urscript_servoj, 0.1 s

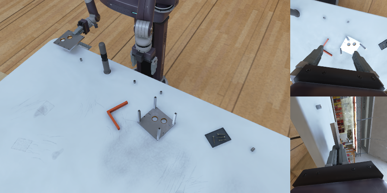R joints 108 98 36 58 -108 -86 78, 217 -397 829, 100 0 -1, 1 0 100, 9. L joints 15 23 24 98 0 36 -15, 433 288 1067, 0 0 -100, 0 100 0, 94. Torso joints 838. Base. Camera 1066 669 1863, -50 -30 -81, -50 86 0
servoj([1.8884, 1.7140, 0.6316, 1.0183, -1.8832, -1.5007, 1.3548]) # right
rq_move(231) # right
servoj([0.2652, 0.3986, 0.4157, 1.7076, 0.0008, 0.6208, -0.2659]) # left
rq_move(0) # left
set_torso([0.838])
set_base([0.000, 0.000, 0.0000])

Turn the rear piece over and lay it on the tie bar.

servoj([1.8872, 1.7193, 0.6294, 1.0153, -1.8849, -1.5143, 1.3558]) # right
rq_move(255) # right
servoj([0.2671, 0.3994, 0.4151, 1.7063, 0.0012, 0.6219, -0.2681]) # left
